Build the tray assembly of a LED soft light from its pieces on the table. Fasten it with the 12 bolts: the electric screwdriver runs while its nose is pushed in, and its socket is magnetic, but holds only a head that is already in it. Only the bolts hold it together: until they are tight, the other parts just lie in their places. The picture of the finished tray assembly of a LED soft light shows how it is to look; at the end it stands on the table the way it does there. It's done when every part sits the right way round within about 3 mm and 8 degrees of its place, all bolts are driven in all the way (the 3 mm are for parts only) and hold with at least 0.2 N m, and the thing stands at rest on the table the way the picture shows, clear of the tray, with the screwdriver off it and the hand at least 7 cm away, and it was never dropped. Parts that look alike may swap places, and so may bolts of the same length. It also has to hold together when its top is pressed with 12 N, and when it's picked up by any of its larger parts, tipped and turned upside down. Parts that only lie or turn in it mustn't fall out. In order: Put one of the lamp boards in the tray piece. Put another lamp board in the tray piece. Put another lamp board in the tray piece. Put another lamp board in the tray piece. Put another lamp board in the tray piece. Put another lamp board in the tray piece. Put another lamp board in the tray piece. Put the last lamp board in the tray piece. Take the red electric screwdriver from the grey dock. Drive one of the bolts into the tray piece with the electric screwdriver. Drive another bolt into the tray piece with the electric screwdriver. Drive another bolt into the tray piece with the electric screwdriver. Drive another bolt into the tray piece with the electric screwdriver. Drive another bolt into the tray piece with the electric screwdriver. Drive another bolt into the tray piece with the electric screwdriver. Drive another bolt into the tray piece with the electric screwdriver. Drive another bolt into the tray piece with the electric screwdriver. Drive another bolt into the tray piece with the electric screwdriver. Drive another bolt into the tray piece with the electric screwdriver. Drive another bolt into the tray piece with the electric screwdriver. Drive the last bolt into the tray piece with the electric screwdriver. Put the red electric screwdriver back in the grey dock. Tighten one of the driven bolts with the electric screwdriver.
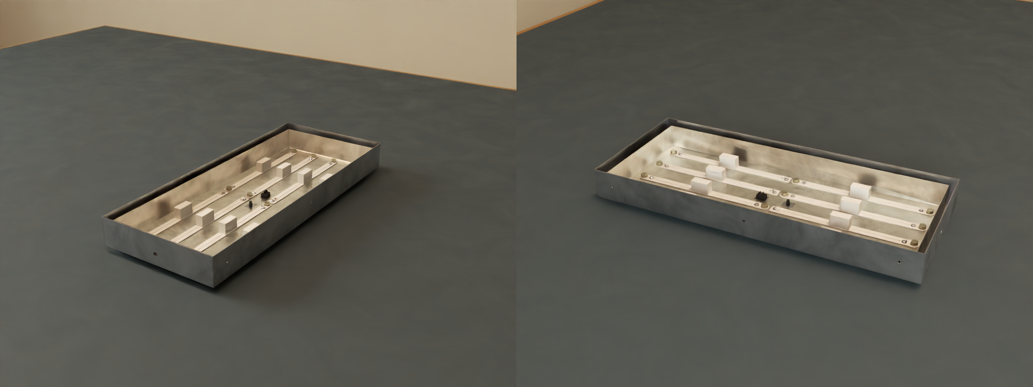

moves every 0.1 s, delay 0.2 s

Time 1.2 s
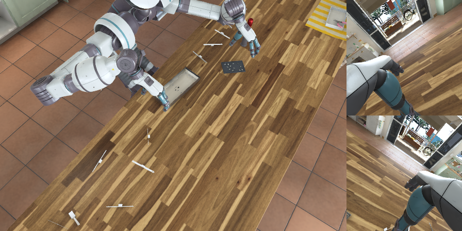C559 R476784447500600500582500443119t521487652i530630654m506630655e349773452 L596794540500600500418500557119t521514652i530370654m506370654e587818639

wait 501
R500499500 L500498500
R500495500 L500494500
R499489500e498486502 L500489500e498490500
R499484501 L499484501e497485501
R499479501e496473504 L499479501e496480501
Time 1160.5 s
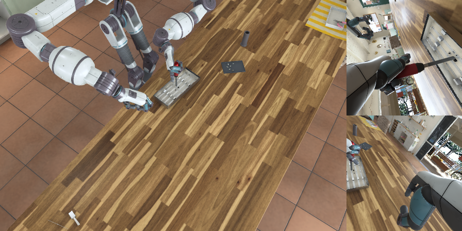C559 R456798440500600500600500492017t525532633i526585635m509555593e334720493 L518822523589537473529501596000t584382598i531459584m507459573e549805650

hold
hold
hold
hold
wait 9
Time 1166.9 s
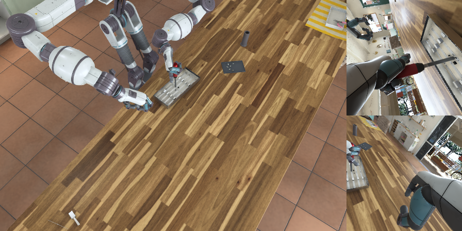C559 R456797441500600500600500492017t525532633i526585635m509555593e334720493 L517823522589537473529501596000t584382598i531459584m507459573e548806649

hold
hold
hold
hold
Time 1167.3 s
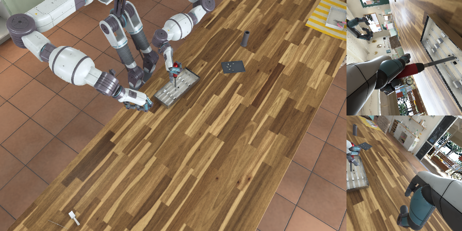C559 R456798440500600500600500492017t525532633i526585635m509555593e334720493 L517823522589538473529501596000t584382598i531459584m507459573e548806649

hold
hold
hold
hold
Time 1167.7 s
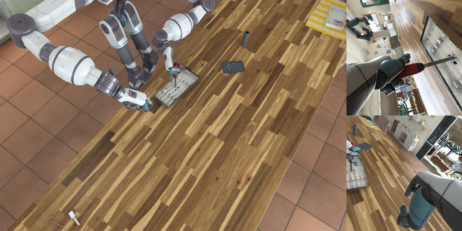C559 R456798440500600500600500492017t525532633i526585635m509555593e334720493 L517823522589538473529501596000t584382598i531459584m507459573e548806649

hold
hold
hold
hold
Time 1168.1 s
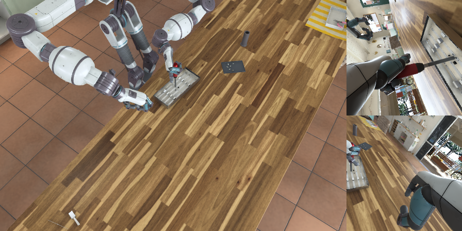C559 R456798440500600500600500492017t525532633i526585635m509555593e334720493 L517823522589538473529501596000t584382598i531459584m507459573e548806649

hold
hold
hold
hold
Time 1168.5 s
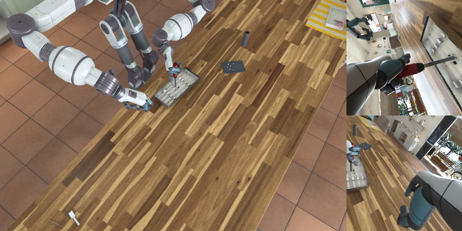C559 R456798440500600500600500492017t525532633i526585635m509555593e334720493 L517823522589538473529501596000t584382598i531459584m507459573e548806649

hold
hold
hold
hold
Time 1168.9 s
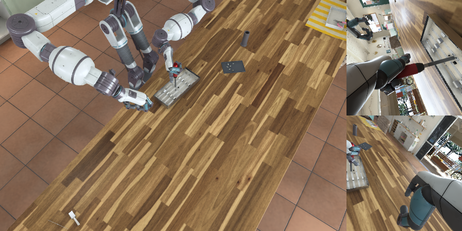C559 R456798440500600500600500492017t525532633i526585635m509555593e334720493 L517823522589538473529501596000t584382598i531459584m507459573e548806649

hold
hold
hold
hold
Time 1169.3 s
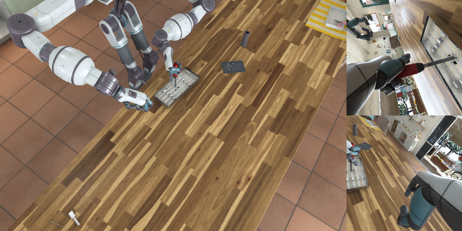C559 R456798440500600500600500492017t525532633i526585635m509555593e334720493 L517823522589537473529501596000t584382598i531459584m507459573e548806649

hold
hold
hold
hold
